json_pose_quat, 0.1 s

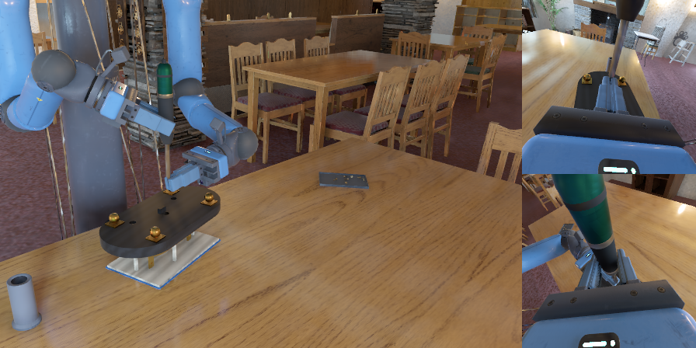R 457 -20 301, 38 80 -47, 90 -43 -1, 31. L 454 -11 172, 25 -96 -15, -97 -26 0, 2. Base. Camera 1291 -403 573, -74 55 -38, 58 81 3
{"right": {"position": [0.457, -0.020, 0.301], "rotation": [0.278, -0.726, -0.454, -0.435], "gripper": 0.031}, "left": {"position": [0.454, -0.011, 0.172], "rotation": [0.398, 0.602, -0.461, 0.516], "gripper": 0.002}, "base": [0.000, 0.000, 0.000]}

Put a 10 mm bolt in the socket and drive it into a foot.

{"right": {"position": [0.456, -0.019, 0.297], "rotation": [0.278, -0.727, -0.454, -0.434], "gripper": 0.000}, "left": {"position": [0.454, -0.011, 0.173], "rotation": [0.399, 0.601, -0.460, 0.517], "gripper": 0.000}}
